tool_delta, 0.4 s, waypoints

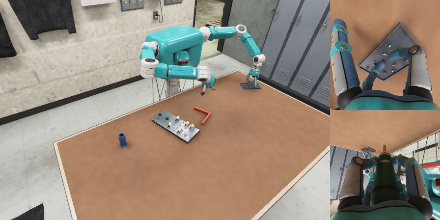R 295 649 1026, 43 69 59, -41 -43 80, 27, tips 0 -22 122, 22 0 122, 0 19 123, -19 0 122. L 759 865 1409, -1 100 0, 100 1 5, 11, tips 0 17 110, 86 0 116, 0 -8 110, -90 0 114. Base. Camera 895, 0 65 76, 100 0 0

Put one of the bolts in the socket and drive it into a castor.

R475500521497496505485t500531479i457501463m502457463r541501463 L500500502500500501501t500500501i500500500m500500500r500500500 B500500500
